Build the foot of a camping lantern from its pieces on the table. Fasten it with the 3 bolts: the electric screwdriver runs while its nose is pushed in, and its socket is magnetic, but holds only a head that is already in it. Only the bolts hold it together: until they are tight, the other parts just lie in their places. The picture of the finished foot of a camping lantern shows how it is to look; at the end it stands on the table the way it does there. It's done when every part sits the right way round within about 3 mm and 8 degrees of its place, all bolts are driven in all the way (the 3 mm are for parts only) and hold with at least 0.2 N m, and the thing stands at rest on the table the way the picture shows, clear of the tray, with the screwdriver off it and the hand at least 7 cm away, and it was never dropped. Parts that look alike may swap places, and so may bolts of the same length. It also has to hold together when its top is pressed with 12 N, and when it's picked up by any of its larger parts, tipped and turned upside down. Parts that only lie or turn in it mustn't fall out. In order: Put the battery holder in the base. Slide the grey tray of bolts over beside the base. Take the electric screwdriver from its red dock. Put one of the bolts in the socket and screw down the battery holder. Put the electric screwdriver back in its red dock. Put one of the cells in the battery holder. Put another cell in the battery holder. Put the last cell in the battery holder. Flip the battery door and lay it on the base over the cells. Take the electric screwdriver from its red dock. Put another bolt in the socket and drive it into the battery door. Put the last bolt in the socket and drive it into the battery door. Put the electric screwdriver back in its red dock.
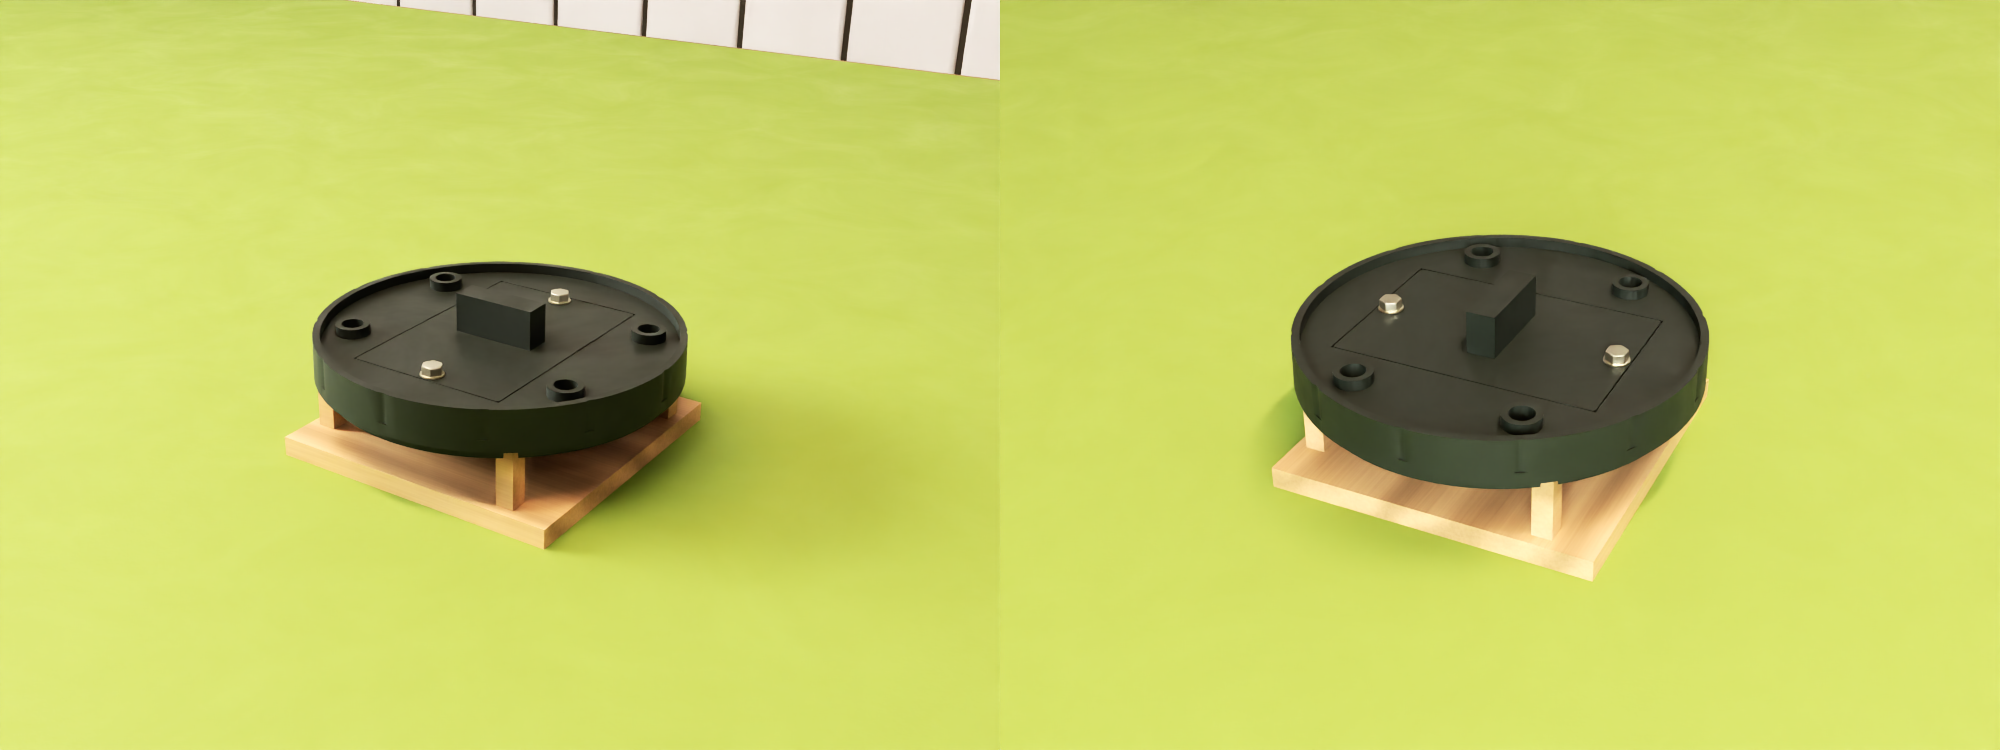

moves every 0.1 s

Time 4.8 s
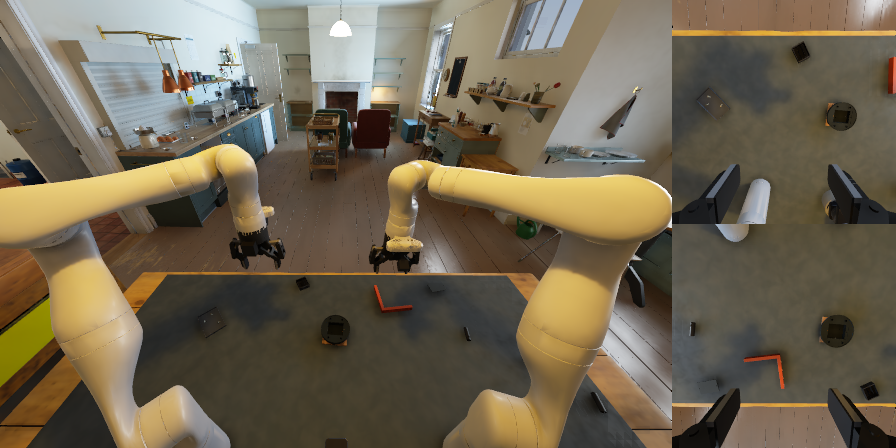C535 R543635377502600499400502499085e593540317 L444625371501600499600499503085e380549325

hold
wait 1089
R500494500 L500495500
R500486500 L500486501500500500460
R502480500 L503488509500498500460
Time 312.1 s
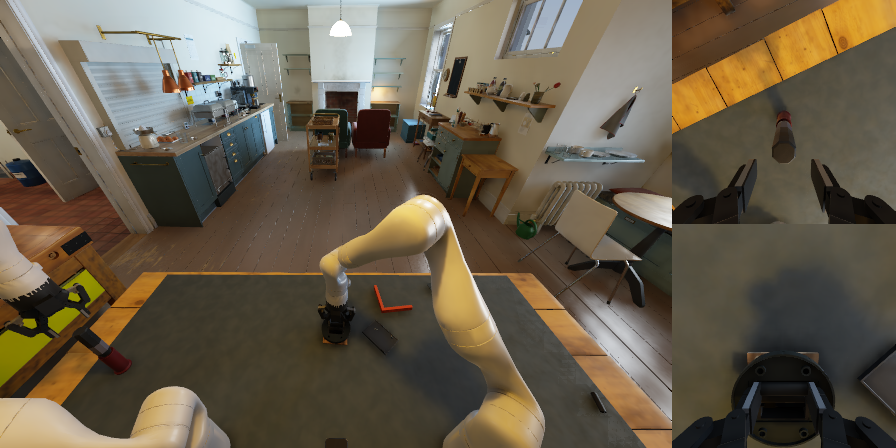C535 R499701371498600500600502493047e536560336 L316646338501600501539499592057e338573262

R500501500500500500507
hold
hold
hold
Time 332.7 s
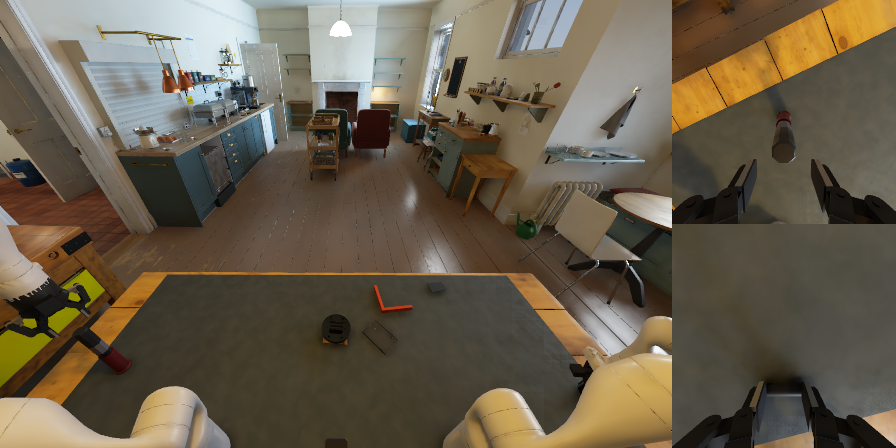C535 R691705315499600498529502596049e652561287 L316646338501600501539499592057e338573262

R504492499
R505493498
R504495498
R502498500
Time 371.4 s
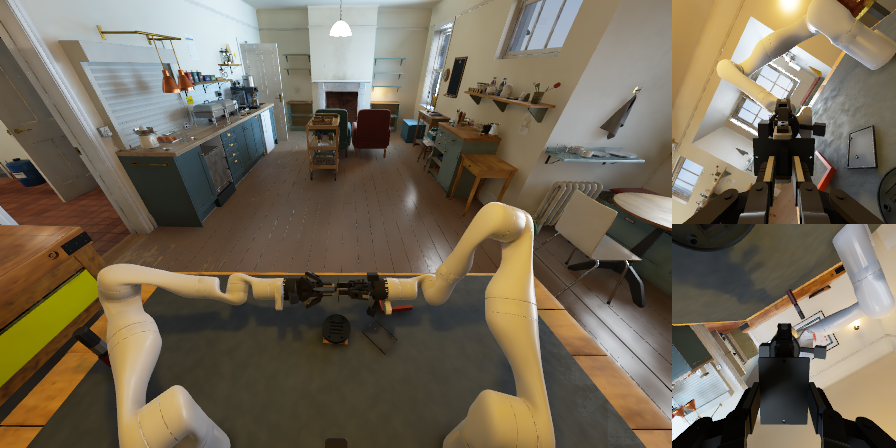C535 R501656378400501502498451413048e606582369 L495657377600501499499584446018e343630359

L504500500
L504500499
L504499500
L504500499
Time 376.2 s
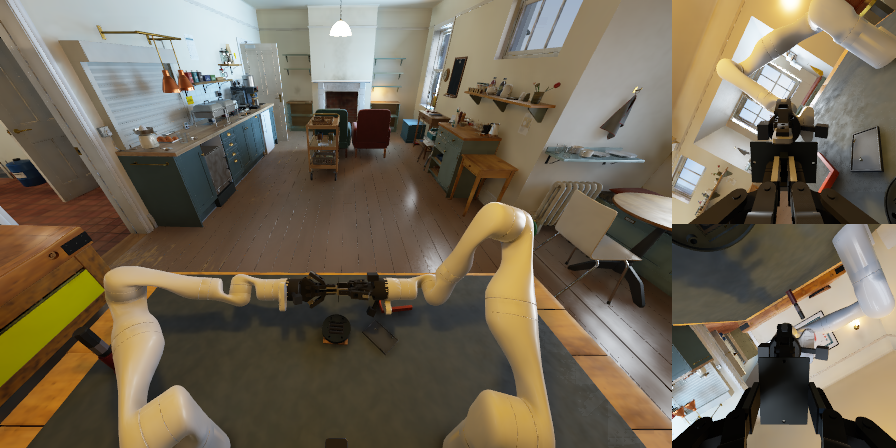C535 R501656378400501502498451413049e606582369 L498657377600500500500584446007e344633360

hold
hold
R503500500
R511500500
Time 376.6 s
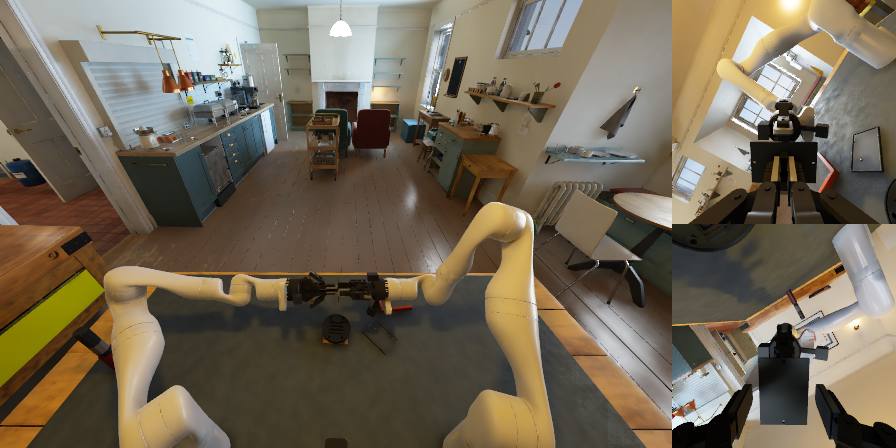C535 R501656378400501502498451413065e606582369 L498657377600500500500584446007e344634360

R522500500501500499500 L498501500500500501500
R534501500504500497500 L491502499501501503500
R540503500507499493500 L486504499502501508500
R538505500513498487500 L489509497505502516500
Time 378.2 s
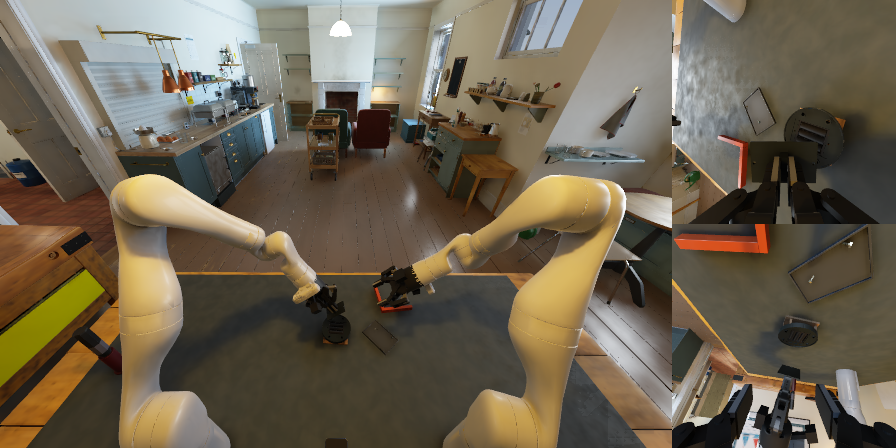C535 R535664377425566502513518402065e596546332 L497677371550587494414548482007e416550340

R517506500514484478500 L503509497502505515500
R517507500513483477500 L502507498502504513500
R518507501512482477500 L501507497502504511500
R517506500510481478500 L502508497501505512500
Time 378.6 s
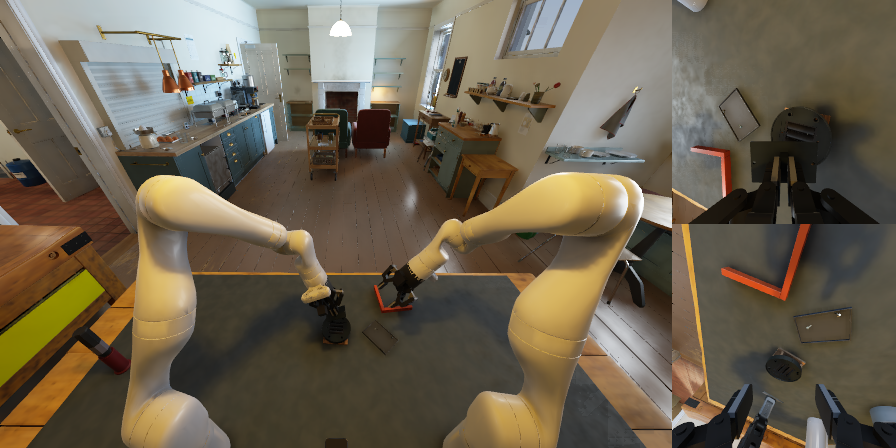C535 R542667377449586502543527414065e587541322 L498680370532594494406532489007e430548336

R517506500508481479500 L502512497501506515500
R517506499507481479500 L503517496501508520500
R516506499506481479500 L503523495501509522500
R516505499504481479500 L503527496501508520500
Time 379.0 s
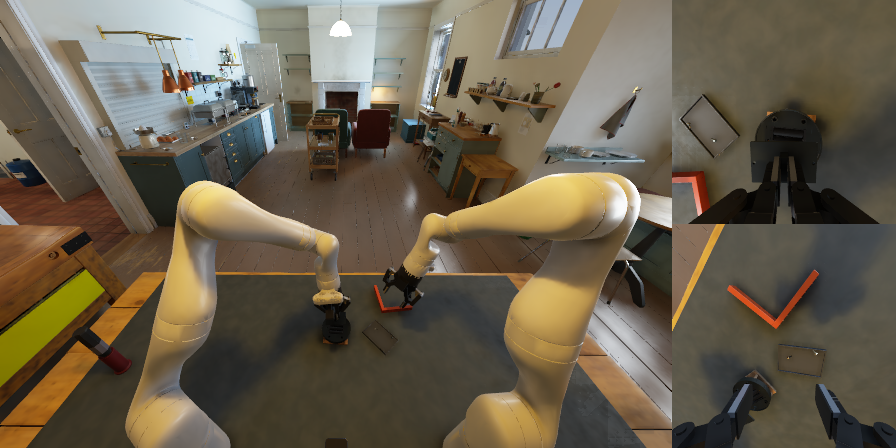C535 R550670376475597502572519433065e580540318 L498686368507599493400507499007e448553336

R515505499502483481500 L502527498501505514500
R512505500501487485500 L501522498500503508500
R508504500500491489500 L500515498
R504502499500495494500
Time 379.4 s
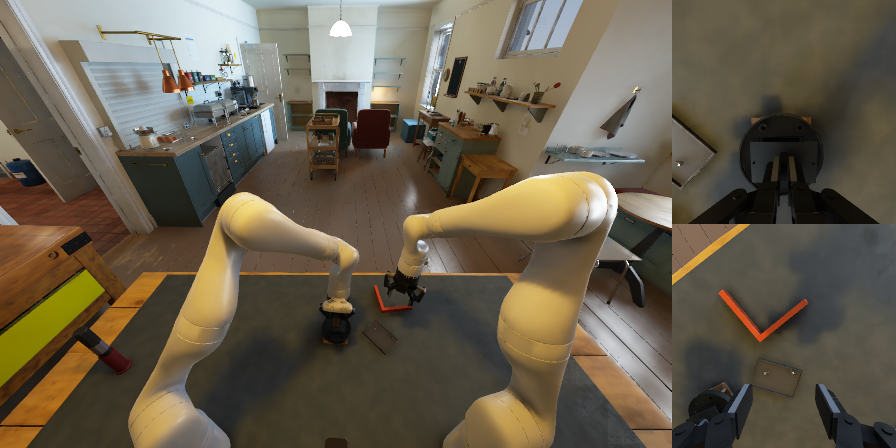C535 R555672376496600501586504449065e575540319 L499695368493600494400493505007e460559338

hold
L500501500
hold
hold
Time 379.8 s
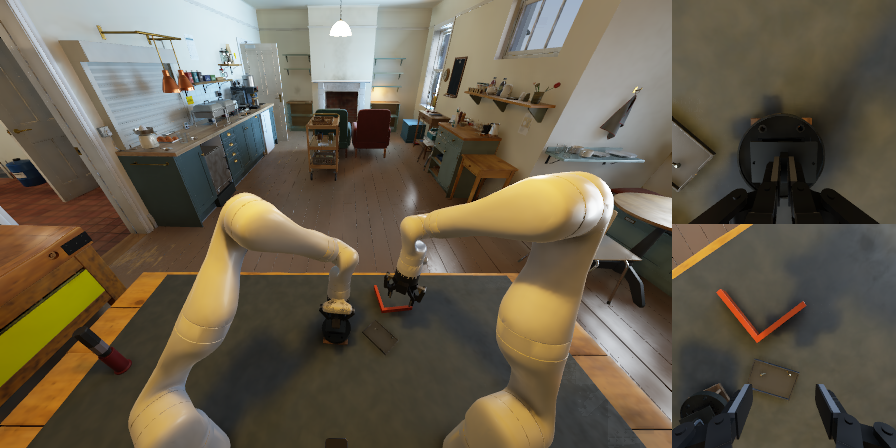C535 R556672376498600501587502451065e574540319 L499695368493600494400494505007e460559338

hold
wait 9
L500501500
L500503500500499499500
L499504500
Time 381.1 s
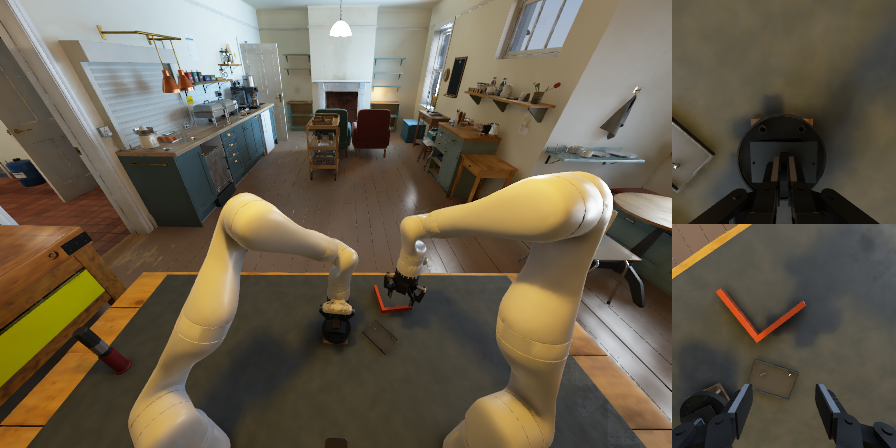C535 R556672376498600501587502451065e574540319 L499696368494600494400494504007e460560338

L499504500499500499500
L500504500499500499500
L500504500
L500504500
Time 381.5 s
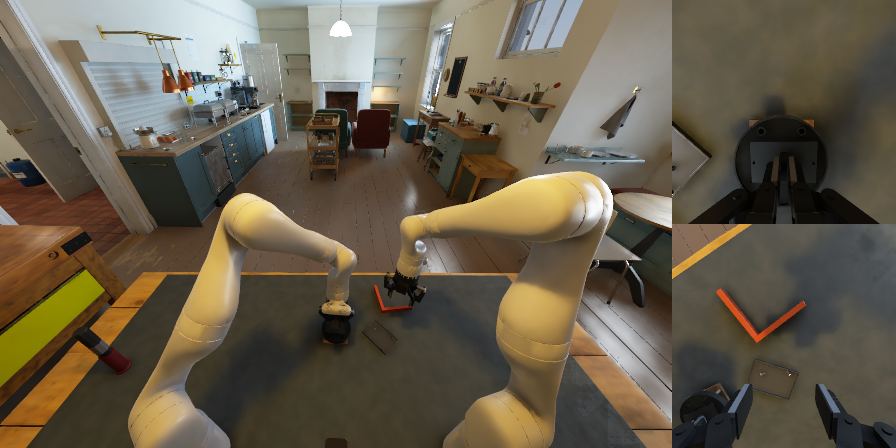C535 R556672376498600501587502451065e574540319 L498698368495600492400495504007e459560340

L500503500
L500503500
L501501501
L502500501
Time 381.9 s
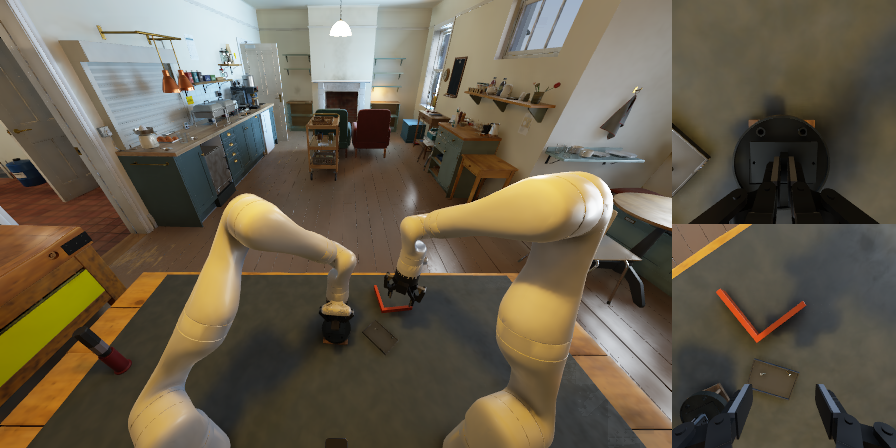C535 R556672376498600501587502451065e574540319 L498699368495600493400495504007e460561340

L502500502
L502501501501500499500
L501501501502500498500
L500501500503500498500
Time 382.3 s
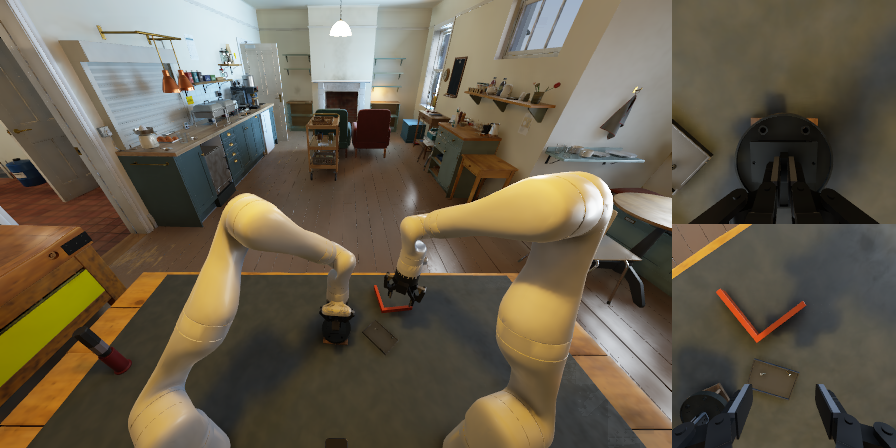C535 R556672376498600501587502451065e574540319 L499699368497600494400497504007e460561340

L500502500503500498500
L500502500503500498500
L500502501502500497500
L500502501502500498500
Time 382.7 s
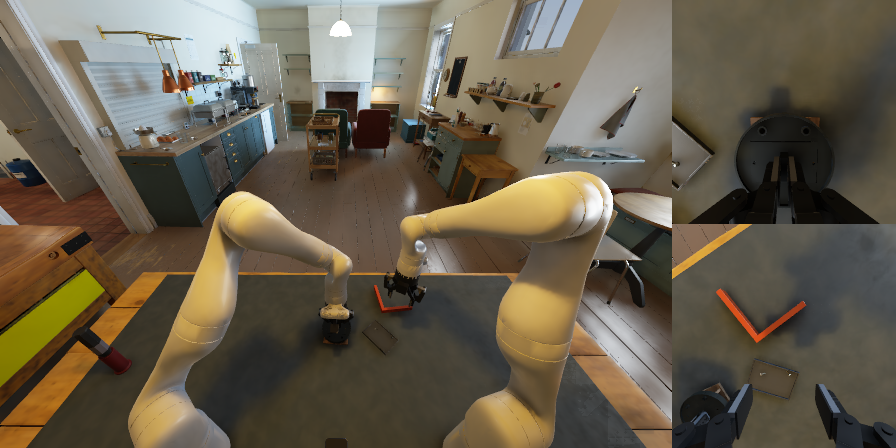C535 R556672376498600501587502451065e574540319 L499700368500600498400500504007e458559338

hold
L500502500
hold
hold
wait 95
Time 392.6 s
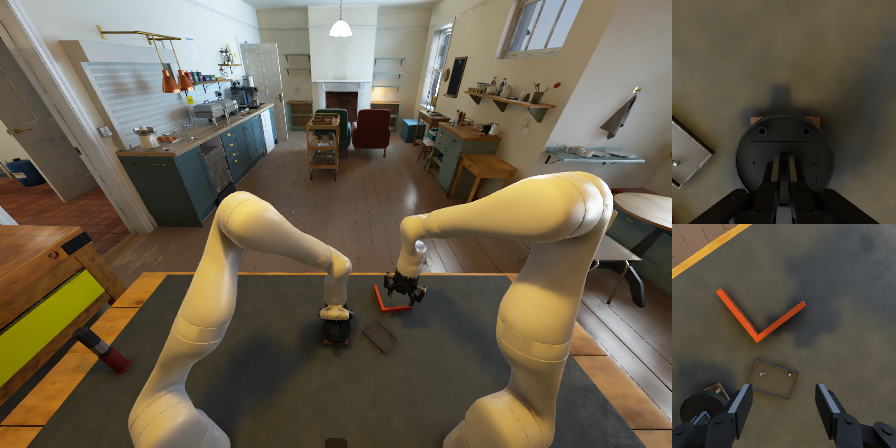C535 R556672376498600501587502451065e574540319 L499700368501600500400501504007e458558337

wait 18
L499502500499500500515
R500494500500499500500 L499502500499500500513
R499486499500497500460
R496485499500488499460 L499498500
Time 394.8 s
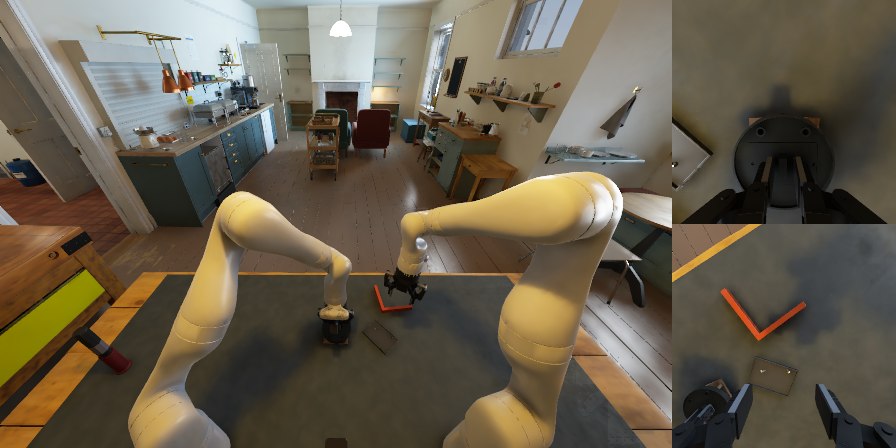C535 R555668376498600501589502454061e575540317 L499700368500600499400500503020e458559338

R493493497499477499460 L501492500
R491505497499471499460 L501484500
R490514496499469499479 L500479500500501500536
R490520495499468499500 L493471499
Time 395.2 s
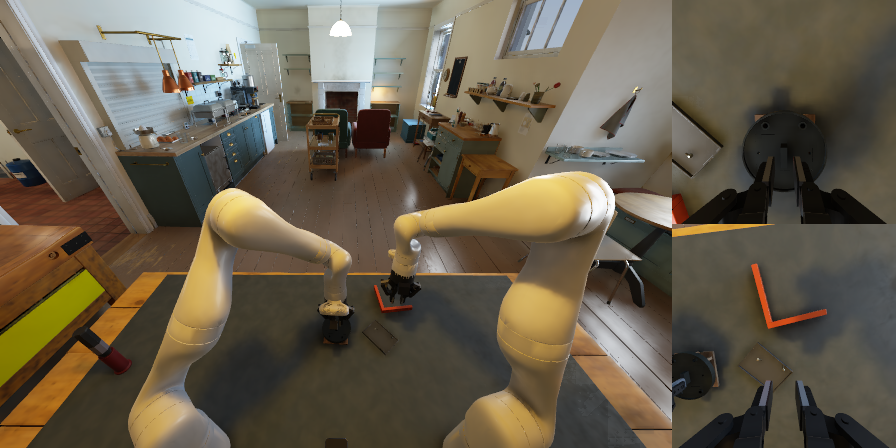C535 R552671374500600499600500495017e575540319 L499693368501600499400501504024e456556335

R490521496499467500500 L483466497
R490521496499467500500 L468470495500501500500
R489521495499467499500 L456480492500503500500
R488521496500467499500 L449487491500503500500
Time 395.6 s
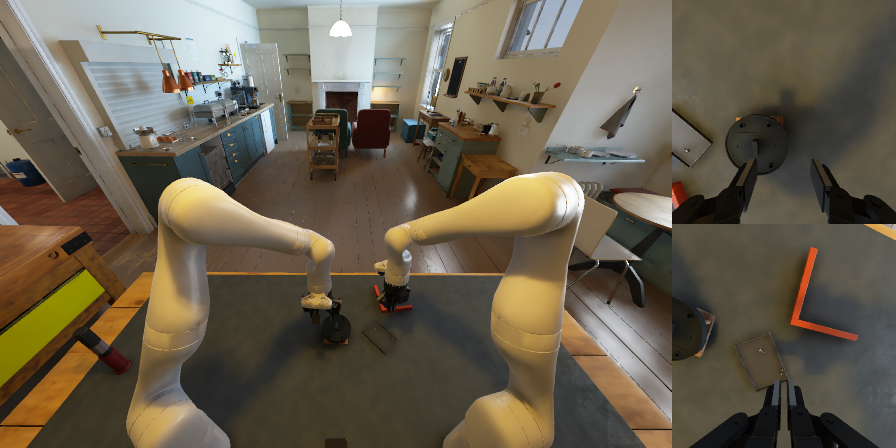C535 R548680372501600498590500543006e574543326 L484682366501600500400501507056e444547328

R488522496499467500500 L450487491500503500500
R489522495499468500500 L449487491500503501500
R490522495499468500500 L449487490499503501500
R490524495499468500500 L448487491499503500500
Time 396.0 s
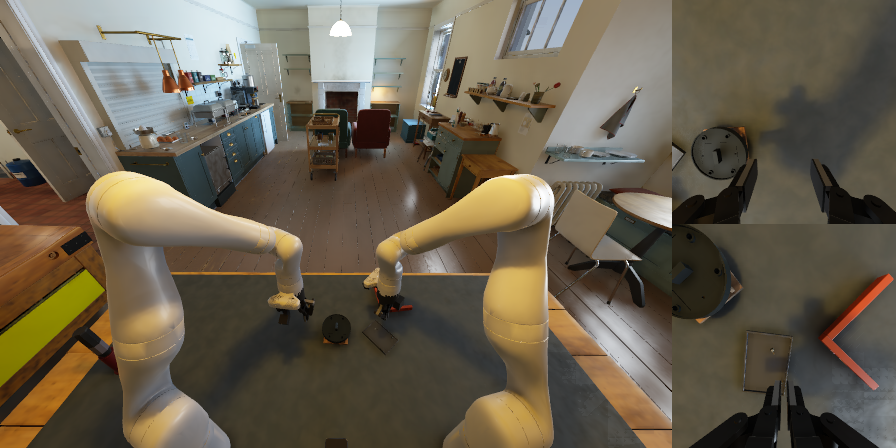C535 R544690371503600497560501580006e572547334 L463676362501600500401501511056e430541318

R491527496498470500500 L448487491500503500500
R492528496498476500500 L448487492500503501500
R495527498499484500500 L449487492500503501500
R497522499500491500500 L448487492
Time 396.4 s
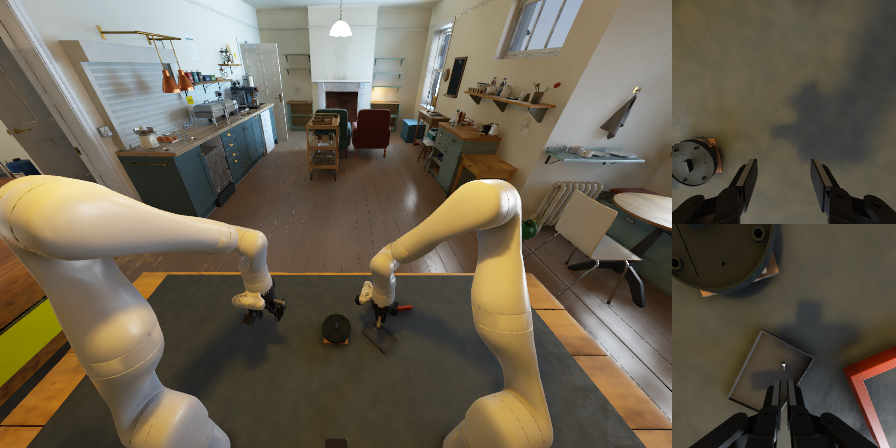C535 R542700370504600496533503594006e569554344 L443671359501600500401500516056e420536307

R499515500 L448488492500502501500
R500508500 L448488492500503501500
L449487491499503501500
L449487491499503500500
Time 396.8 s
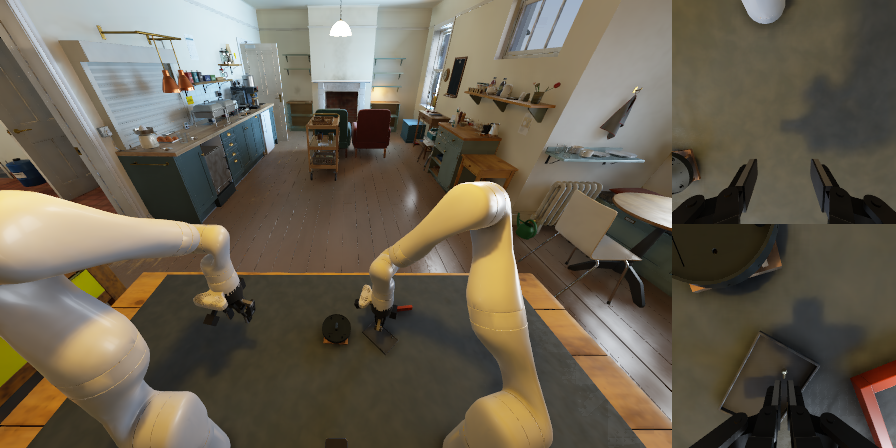C535 R542704370504600496531502595006e567556347 L421666355500600500402500520056e415535295

L448487492500503500500
L448486492500503501500
L448486492500503501500
L449487492499503501500
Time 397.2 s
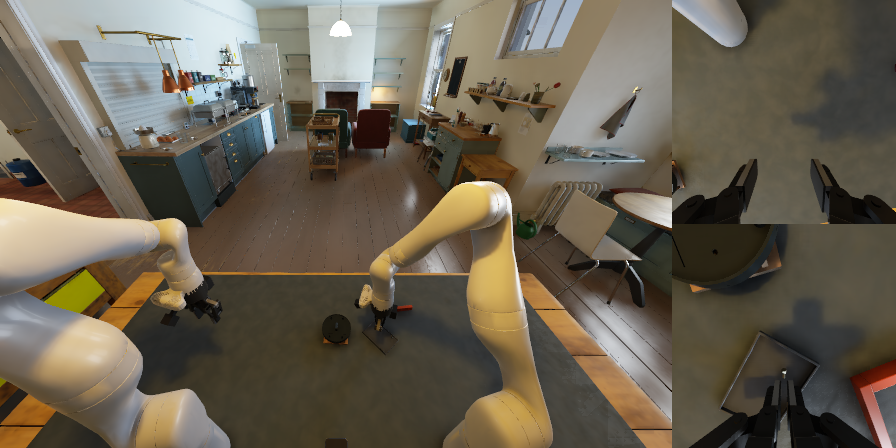C535 R542704370504600496531502595006e567556347 L397659351500600501403500525056e414534289

L449487492499502501500
L448488492500502501500
L448488492500503501500
L449488491500503500500
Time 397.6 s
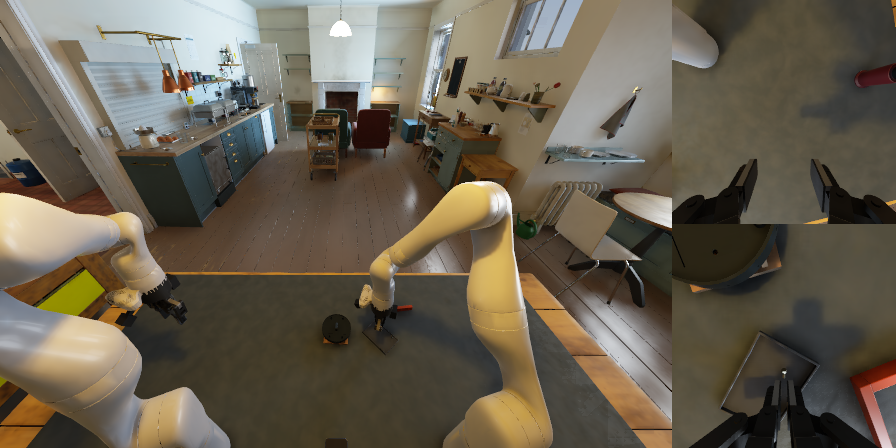C535 R542704370504600496531502595006e567556346 L375654347500600501404500529056e413534290

L449488491500503500500
L448488491499503501500
L448488492499503501500
L448487492500502501500
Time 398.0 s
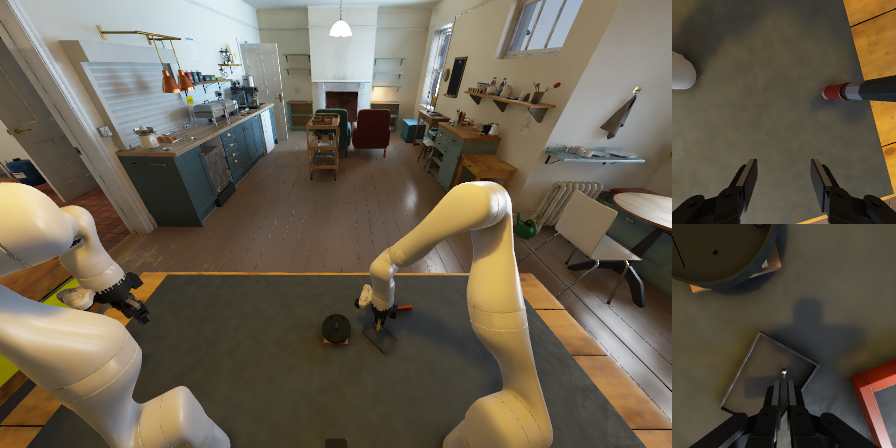C535 R542704370504600496531502595006e567556346 L353649344500600501406499533056e408535297

L448488491500502500500
L448488492500503500500
L448488492500503500500
L450488492500503501500
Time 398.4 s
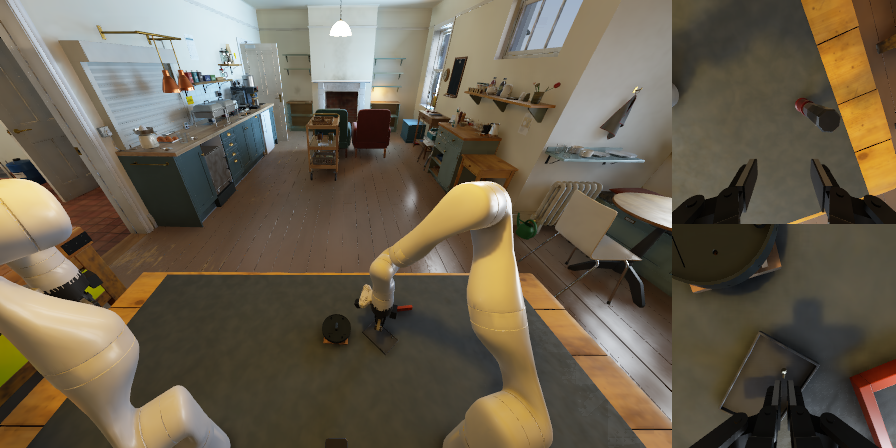C535 R542704370504600496531502595006e567556346 L331643340499600501407499537056e399538305

L453491491500502501500
L462501494500502500500
L473513495
L487518498500501500500
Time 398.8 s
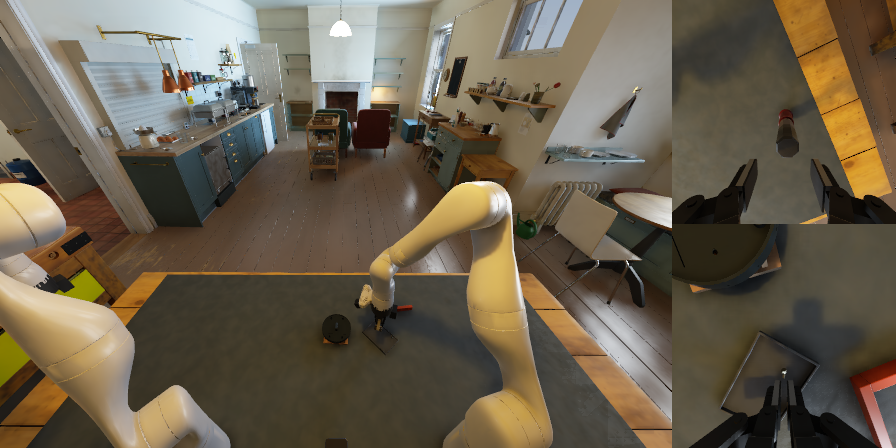C535 R542704370504600496531502595006e567556346 L318644337500600501408500539056e388541311

L495515500
L499508501
L501504500
hold
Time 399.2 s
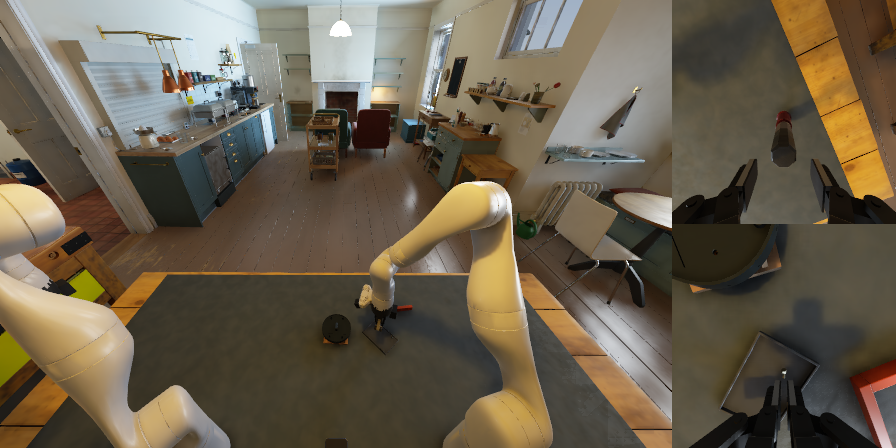C535 R542704370504600496531502595006e567556346 L316648337499600501408499540056e386542312

hold
hold
hold
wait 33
L500503500
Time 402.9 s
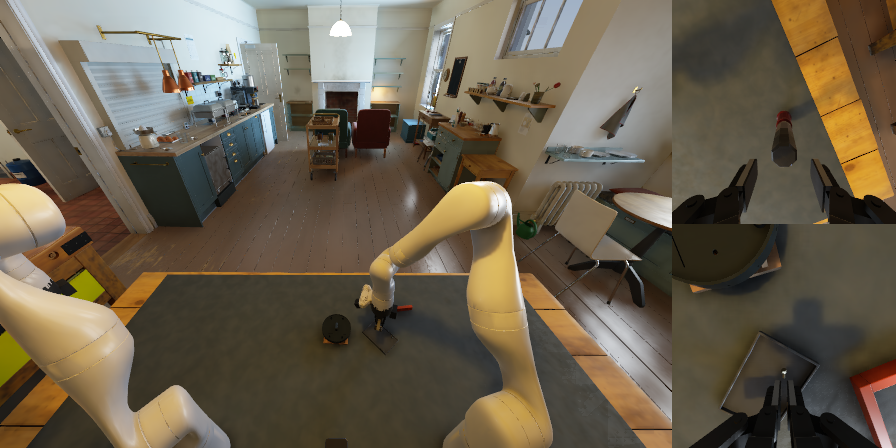C535 R542704370504600496531502595006e567556346 L316648337499600501408499540056e386542311

L500510500
L500516500
L500519499
L500518499
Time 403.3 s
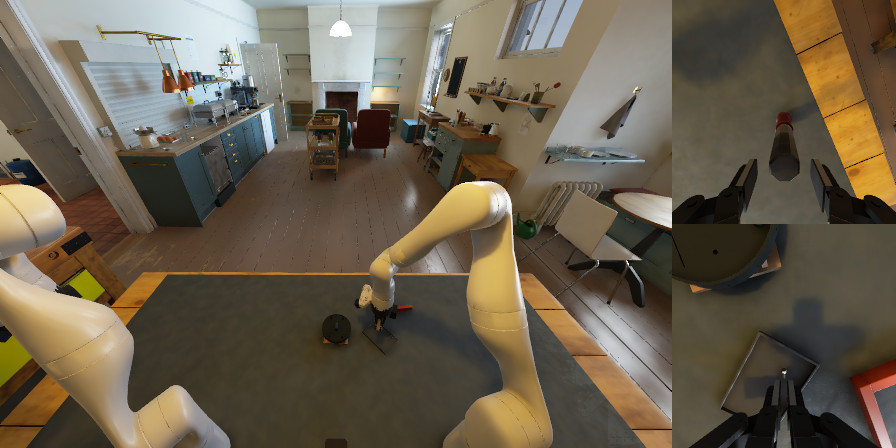C535 R542704370504600496531502595006e567556346 L316655337499600501408499540056e385543313

L500518500
L500516500
L500514500
L500509500
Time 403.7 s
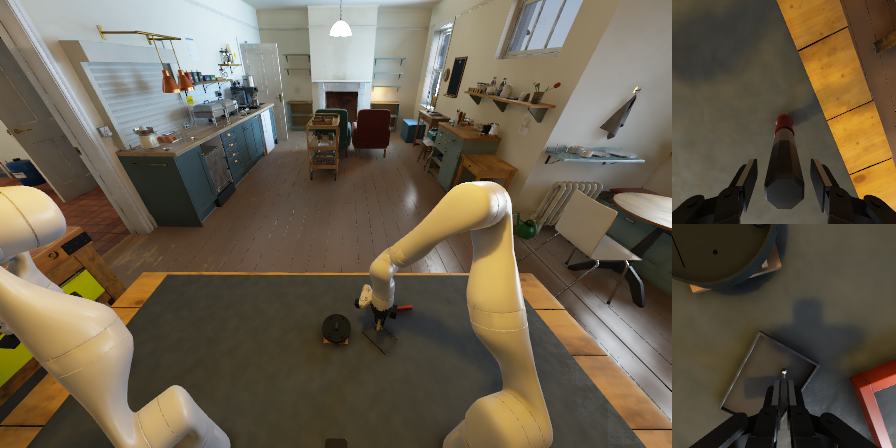C535 R542704370504600496531502595006e567556346 L316661337499600501408499540056e383544314

hold
L500500500
L501500500500500500460
L500500500500500500460
L500499500500500500460
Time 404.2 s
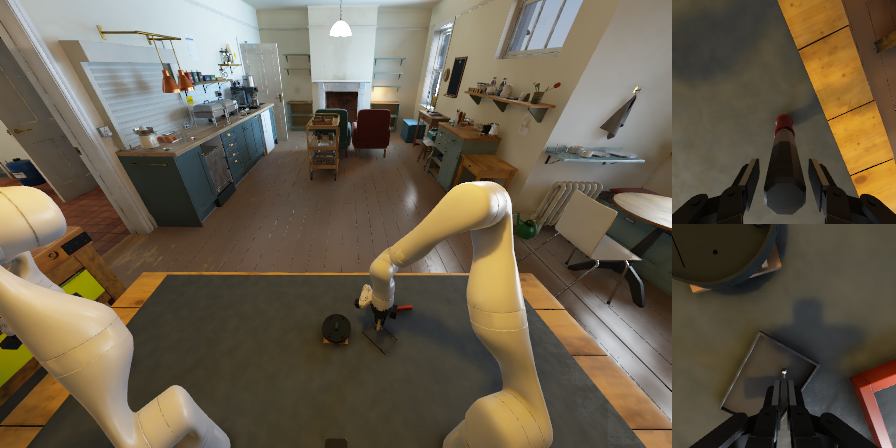C535 R542704370504600496531502595006e567556346 L316662337499600501408499540042e382544314

L500499500500500500460
L500500500500500500490
L500500500500500500490
L500500500500500500490
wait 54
R500501500 L500497500
R500504500 L500488500
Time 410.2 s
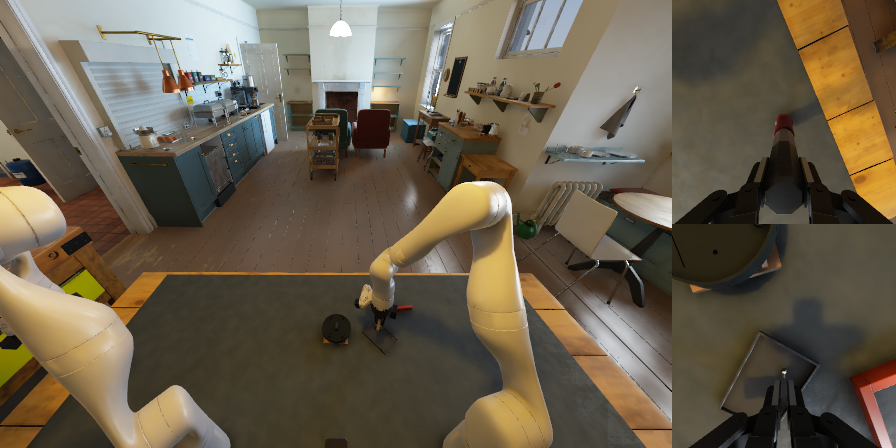C535 R542704370504600496531502595006e567556347 L316662337499600501408499540032e382544314

R500507499 L500477500
R500506499 L499466501
R500504500 L500462501
R500503501 L499460501
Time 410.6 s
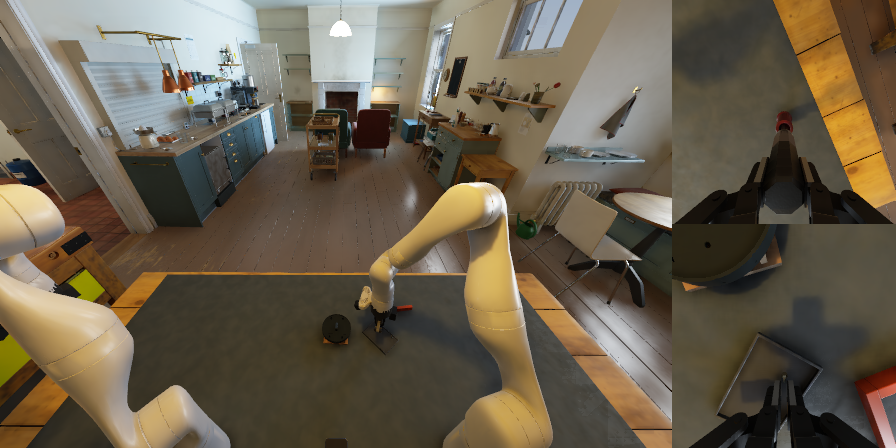C535 R542707369504600496531502595006e566557348 L316650337499600501408499540032e386542311

R499502501 L499462500
R499501501 L500465500
R499501500 L500471500
R499502500 L500480500
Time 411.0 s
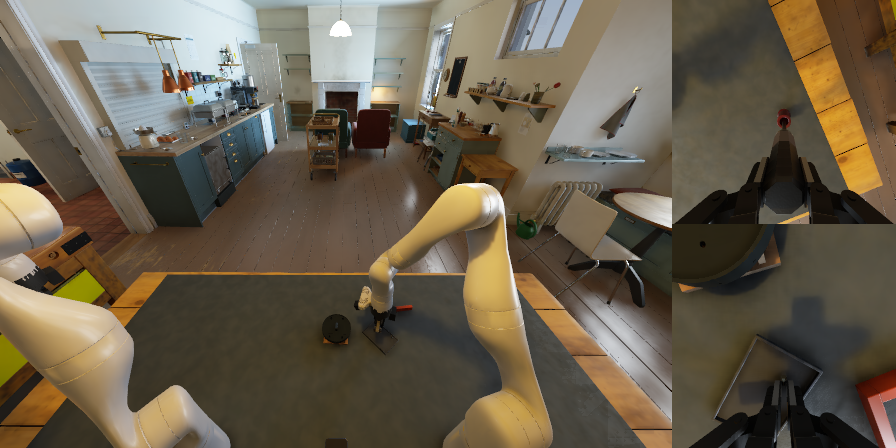C535 R541707370504600496531502595006e566558349 L316635337499600501408499540032e389541309

L499487500
hold
hold
hold
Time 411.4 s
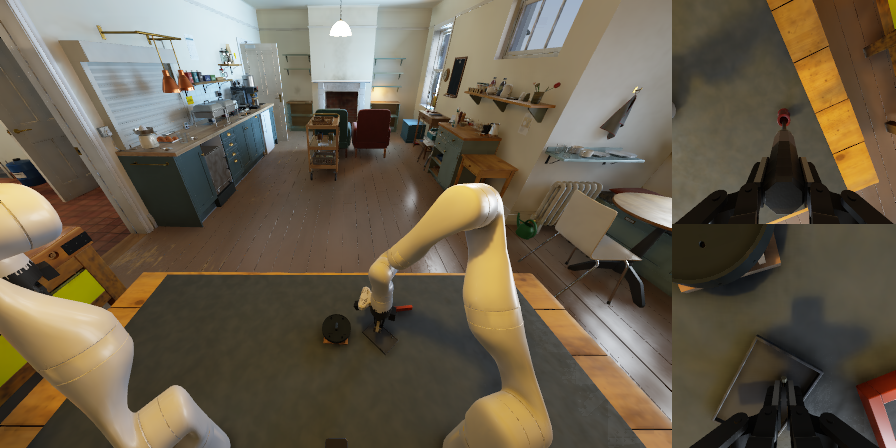C535 R541707370504600496531502595005e566558349 L316632337499600501408499540032e389541309

R500501500500500500495
hold
hold
R500501500
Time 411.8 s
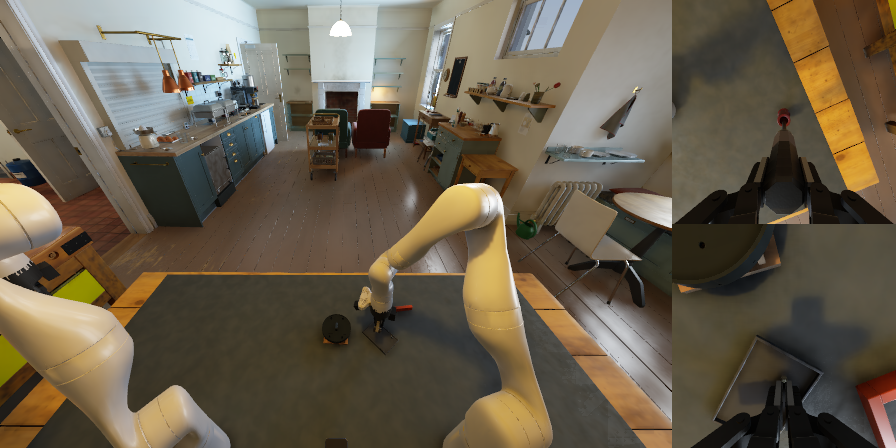C535 R541707370504600496531502595002e566558349 L316632337499600501408499540032e389541309

hold
hold
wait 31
R500498500 L502495500
R499491500 L504487500
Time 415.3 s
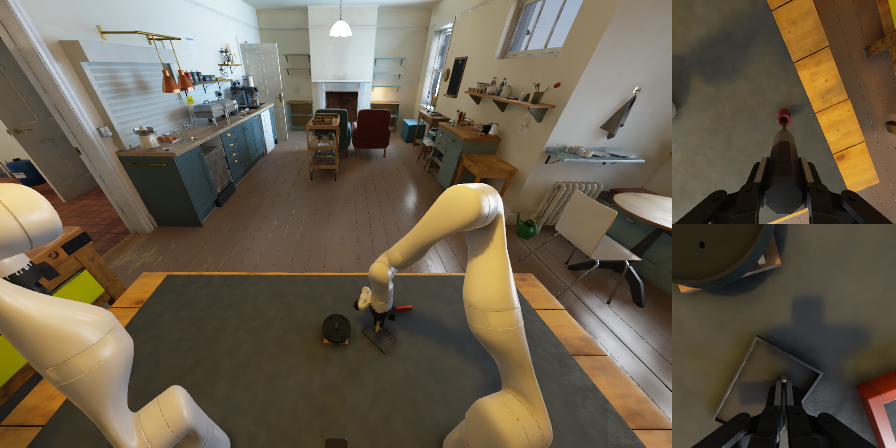C535 R541707370504600496531502595002e566558349 L316632337499600501408499540032e389541309

R499480501 L513483502
R500468501 L529487504
R498460500500498502500 L543495507
R493456500499494504500 L549497508
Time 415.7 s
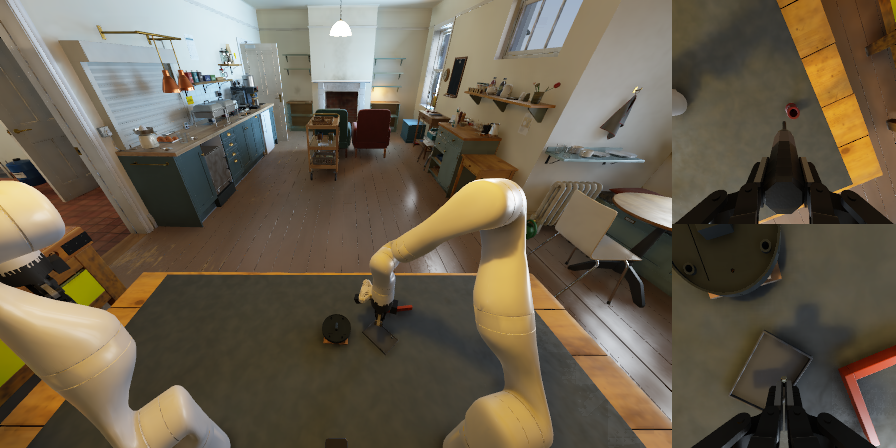C535 R540695370503600497530502595002e571551340 L327627339499600501408498539032e397538303

R490459499497491506500 L552498508
R488467499496490509500 L553497507
R488478499496491513500 L553497507
R489488499495492516500 L552498508
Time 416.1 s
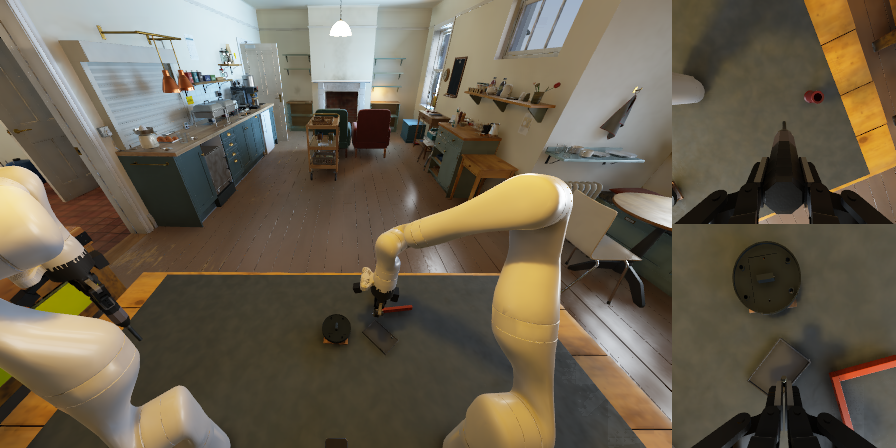C535 R536681369492599493516508598002e582547334 L350627342499600501408498539032e410535292

R490495499495493518500 L552498508
R491499499495495520500 L552497507
R492502499495496522500 L552497508
R492504500495496524500 L552498508
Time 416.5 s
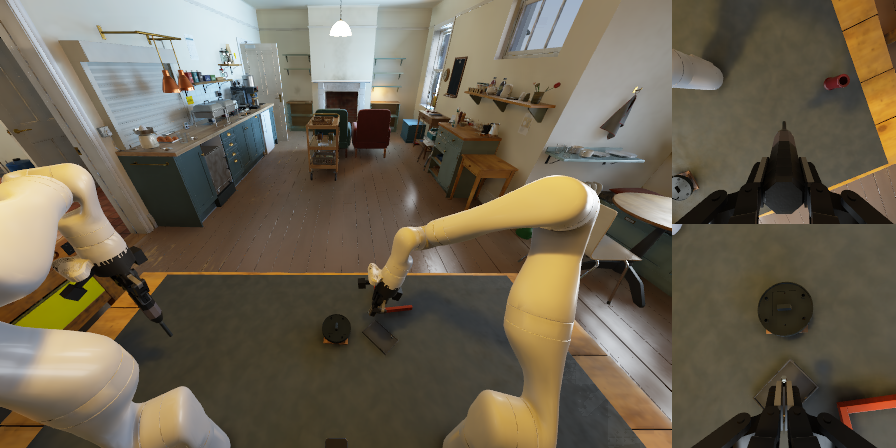C535 R532680369466593486504517599002e600551339 L372626345499600501408498539032e417534282

R493506499495496526500 L553499508
R493507499495497527500 L553499507
R493508500494497528500 L553499507
R493508500495497528500 L552498508
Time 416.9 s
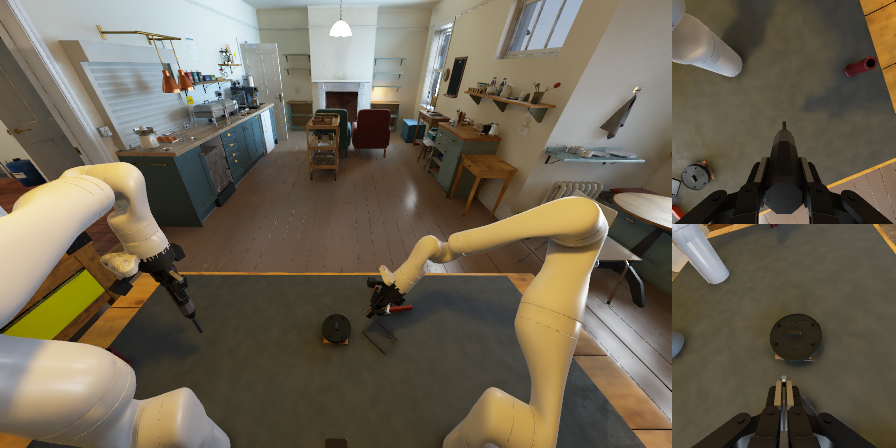C535 R528683369436574477491523597002e628572351 L394626349499600501408498539032e418535275

R494508500495498528500 L552498508
R493508499495499528500 L552498507
R494508500496499528500 L553499507
R494508499496499528500 L553498508
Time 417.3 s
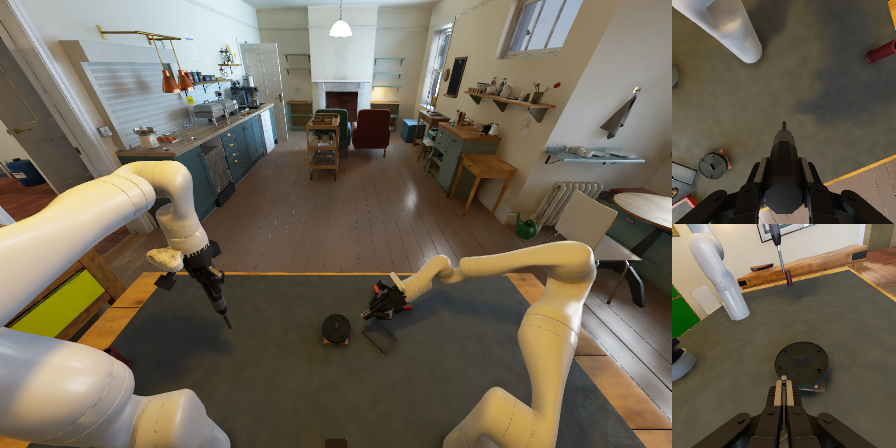C535 R525686368414541471479523595002e653611356 L416626352498600501408498539032e417535274

R495508500497500524500 L553498508
R496506500497500518500 L553498508
R497503500498500512500 L552499507
L552498508
